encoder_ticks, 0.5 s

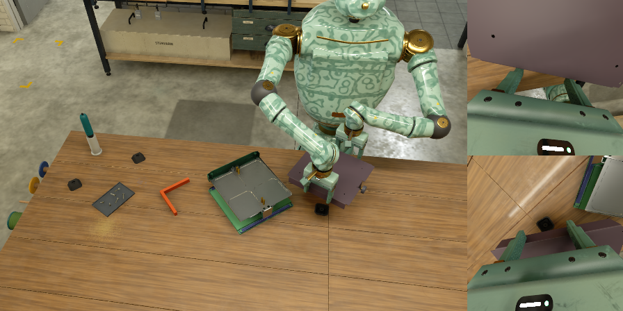R joints 95 15 -109 73 -111 84 62, 547 -83 151, 3 0 -100, -47 -88 -2, 80. L joints 65 19 -82 118 109 -128 111, 327 36 146, -1 2 -100, -47 -88 -2, 80. Torso joints 349. Base. Camera 1524 -217 1385, -67 -11 -73, -13 99 -3
3124,2223,812,2880,780,3000,2752,80,2790,2267,1113,3390,3284,591,3316,80,349,0,0,2048

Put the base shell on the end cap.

3122,2225,818,2889,788,3002,2762,80,2790,2266,1121,3390,3273,591,3309,80,349,0,0,2034
